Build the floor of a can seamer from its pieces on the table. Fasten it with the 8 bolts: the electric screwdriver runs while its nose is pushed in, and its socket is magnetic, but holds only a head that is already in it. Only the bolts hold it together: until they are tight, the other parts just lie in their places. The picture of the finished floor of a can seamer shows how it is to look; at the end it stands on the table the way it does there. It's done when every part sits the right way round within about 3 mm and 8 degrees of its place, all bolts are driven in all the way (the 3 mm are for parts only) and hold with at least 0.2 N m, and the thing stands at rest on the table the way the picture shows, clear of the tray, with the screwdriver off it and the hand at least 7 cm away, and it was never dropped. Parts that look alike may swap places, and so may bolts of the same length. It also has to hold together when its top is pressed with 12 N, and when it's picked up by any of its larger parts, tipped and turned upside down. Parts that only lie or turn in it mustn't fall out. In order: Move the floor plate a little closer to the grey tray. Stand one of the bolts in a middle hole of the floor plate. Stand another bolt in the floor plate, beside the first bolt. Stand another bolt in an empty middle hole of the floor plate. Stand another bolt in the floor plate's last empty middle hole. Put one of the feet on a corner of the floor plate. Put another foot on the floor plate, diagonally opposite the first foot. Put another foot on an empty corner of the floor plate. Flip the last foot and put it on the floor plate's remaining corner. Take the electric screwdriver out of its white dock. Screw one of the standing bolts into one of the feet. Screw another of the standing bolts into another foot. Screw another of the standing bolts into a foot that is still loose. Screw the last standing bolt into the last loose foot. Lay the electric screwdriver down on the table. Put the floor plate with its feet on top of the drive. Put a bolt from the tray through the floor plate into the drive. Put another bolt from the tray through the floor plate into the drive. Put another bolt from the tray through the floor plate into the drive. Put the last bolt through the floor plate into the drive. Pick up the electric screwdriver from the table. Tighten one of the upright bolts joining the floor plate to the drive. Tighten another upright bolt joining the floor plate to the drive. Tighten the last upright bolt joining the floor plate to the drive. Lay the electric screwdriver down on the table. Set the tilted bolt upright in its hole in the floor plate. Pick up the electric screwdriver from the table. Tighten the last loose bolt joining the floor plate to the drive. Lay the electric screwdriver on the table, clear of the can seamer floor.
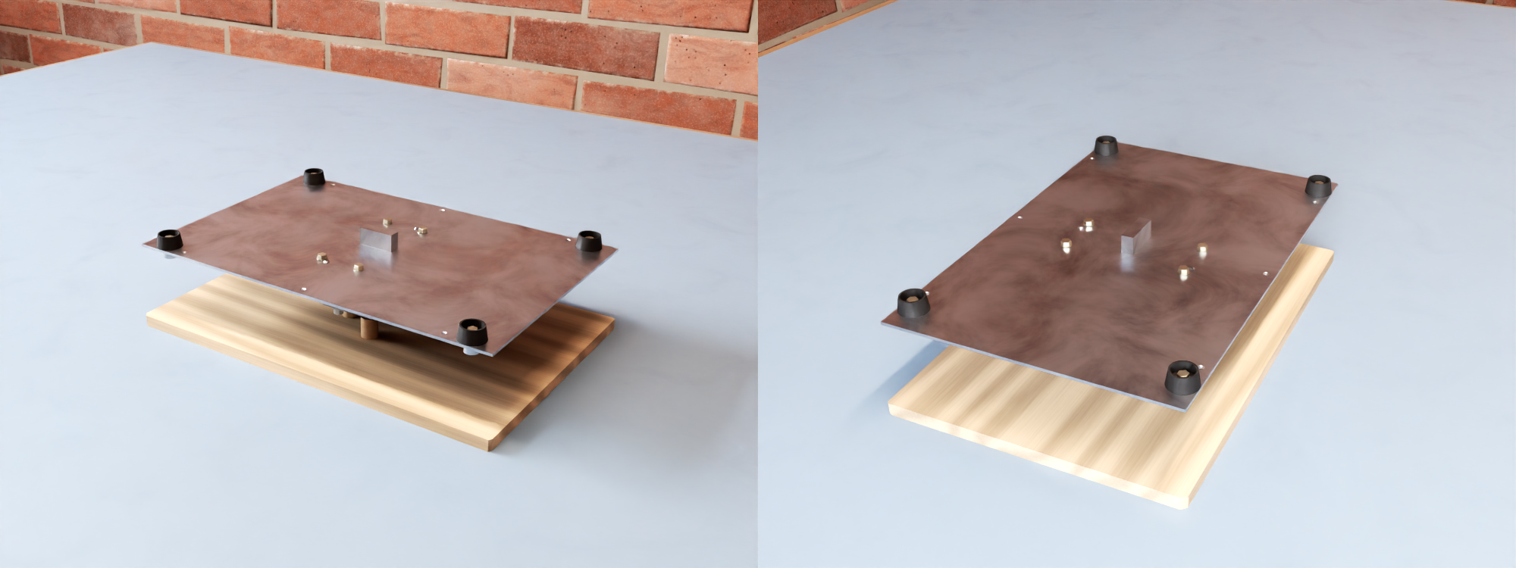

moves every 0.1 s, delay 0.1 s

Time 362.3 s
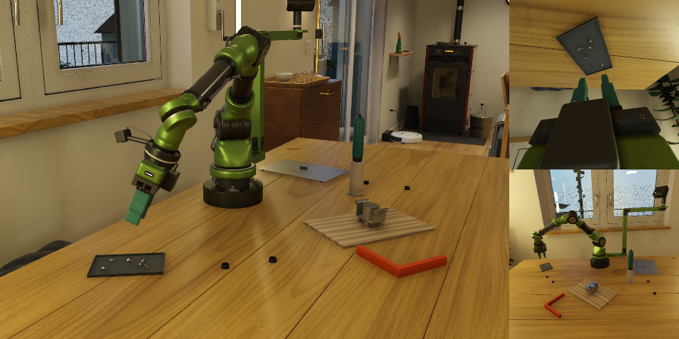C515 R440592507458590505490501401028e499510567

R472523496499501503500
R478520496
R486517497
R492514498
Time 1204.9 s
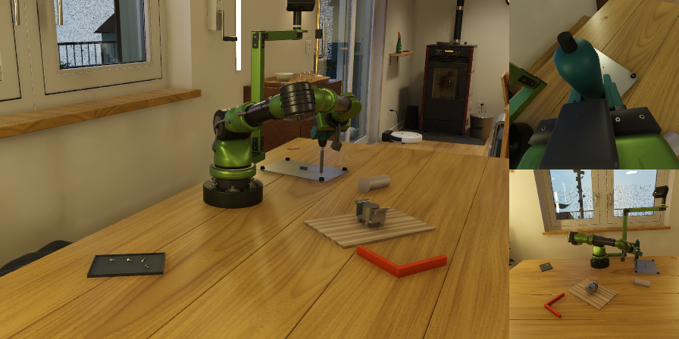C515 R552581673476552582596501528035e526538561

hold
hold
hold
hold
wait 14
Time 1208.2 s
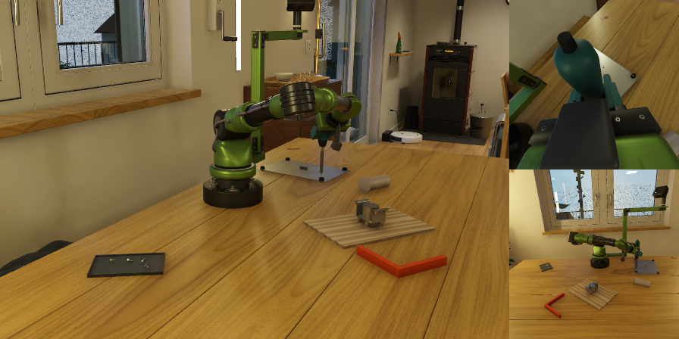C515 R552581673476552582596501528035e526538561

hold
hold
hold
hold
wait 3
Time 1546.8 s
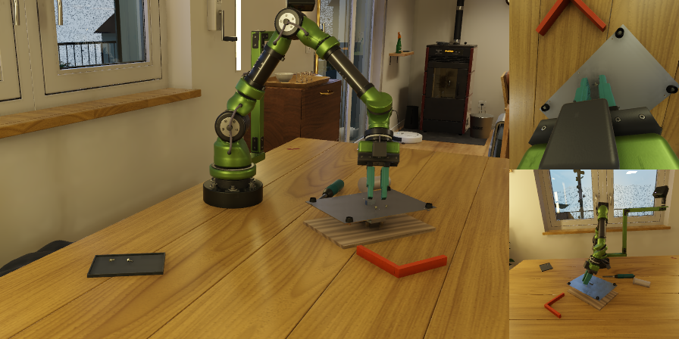C515 R574596558493588452401500514019e525497616

R500507500493499501500
R501505500494499501500
R500505501
R499504500
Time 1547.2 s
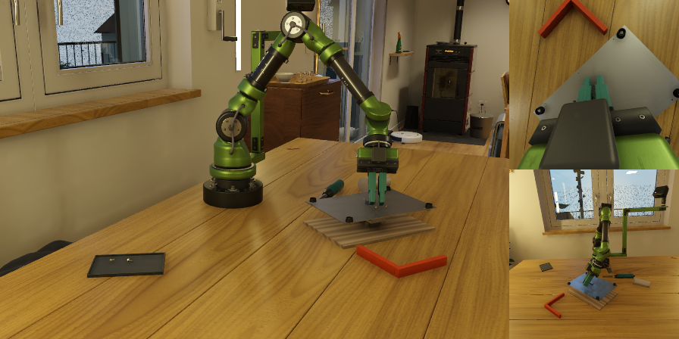C515 R574599558493582443401500513011e529499619

R500503500
hold
R500501500500500500489
hold
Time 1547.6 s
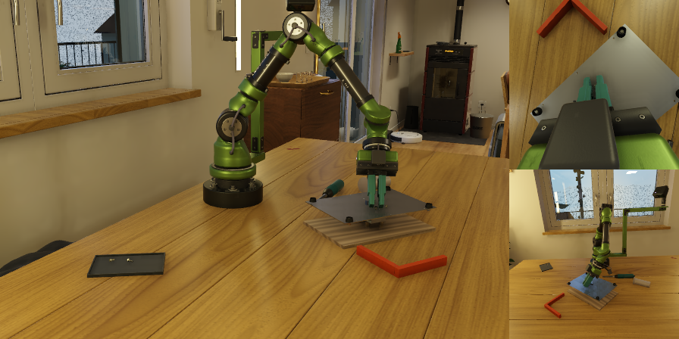C515 R574600558493582443401500513011e530499619

hold
hold
hold
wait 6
Re503502508
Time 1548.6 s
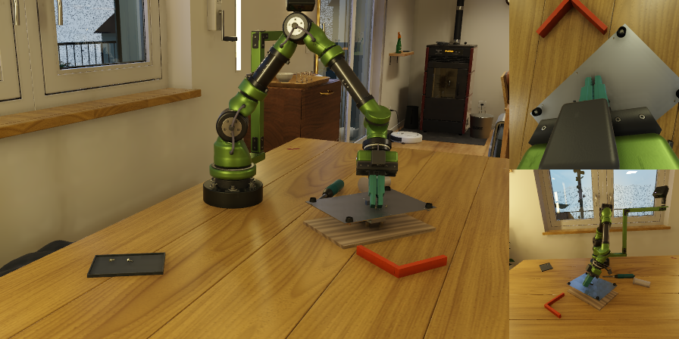C515 R574600558493582443401500513006e530499619

hold
hold
hold
hold
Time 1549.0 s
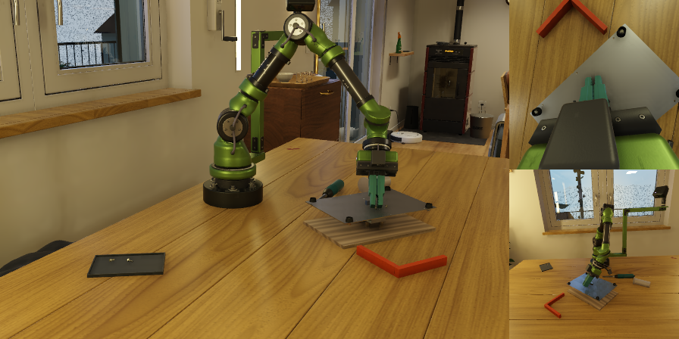C515 R574600558493582443401500513006e531500621

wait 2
R500499501
hold
R501498501
R501497502
R500497503
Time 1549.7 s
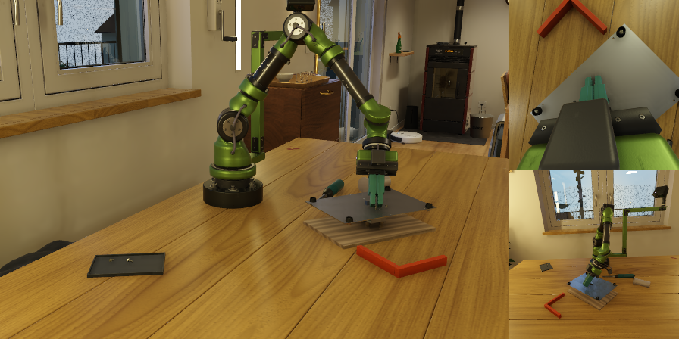C515 R574600558493582443401500513006e531500621

R500497502
R500497502
hold
R500499501
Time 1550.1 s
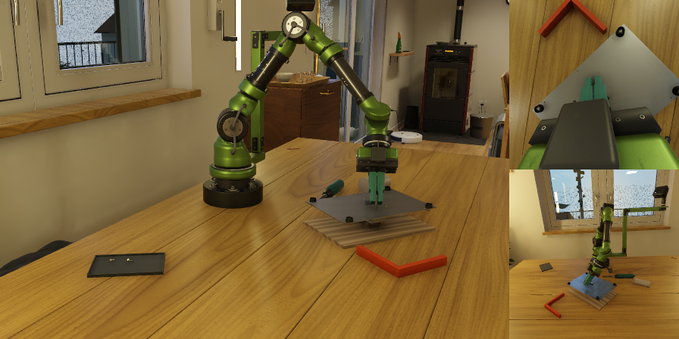C515 R574599559493582443401500513006e529499622

hold
hold
hold
Re502501503
hold
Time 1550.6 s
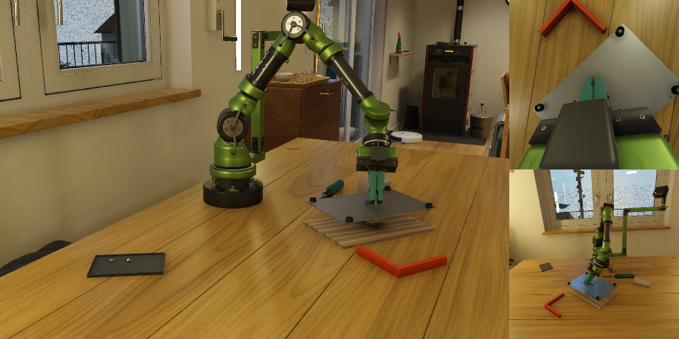C515 R574598559493582443401500513006e529499622

hold
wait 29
R500499500
R500493500
R500487500501500500500
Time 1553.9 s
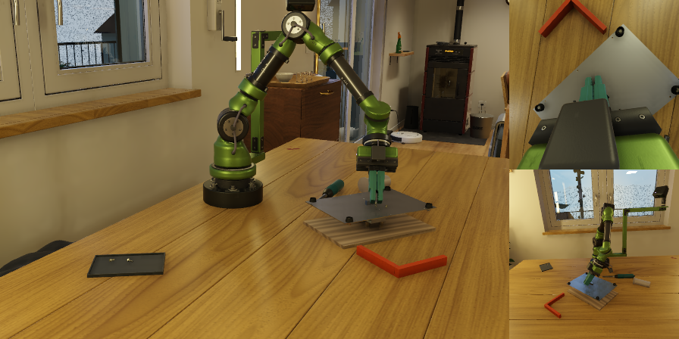C515 R574598559493582443401500513006e529499623

R500488500504501499500
R500492499508503499500
R500495498512504499500
R499499498514504498500
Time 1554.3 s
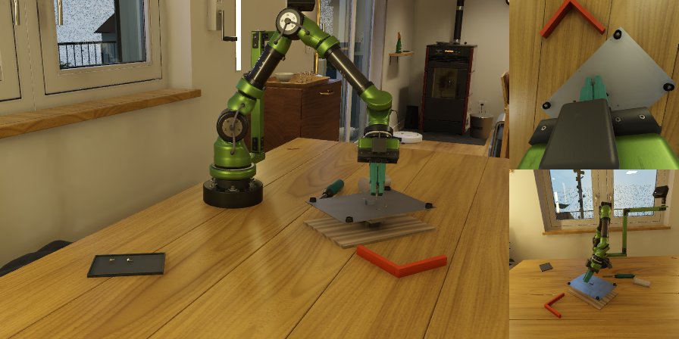C515 R574593559492587451401500515006e526497620

R499500497515503497500
R499501497516503496500
R499502497516504496500
R499503497515504497500
